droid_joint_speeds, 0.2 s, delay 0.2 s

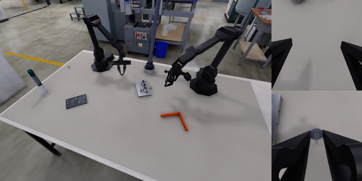R joints 80 -8 137 -67 42 97, 239 -160 105, 67 30 -68, 50 -86 11, 15. L joints 51 -10 125 15 51 -47, 237 191 112, 0 -31 -95, -100 0 0, 66. Camera 967 231 738, -66 -25 -71, -34 94 -2

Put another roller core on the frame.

[0.11, 0.41, -0.28, -0.67, -0.30, 0.60, 0.84, 0.00, 0.00, 0.00, 0.00, 0.00, 0.00, 0.00]
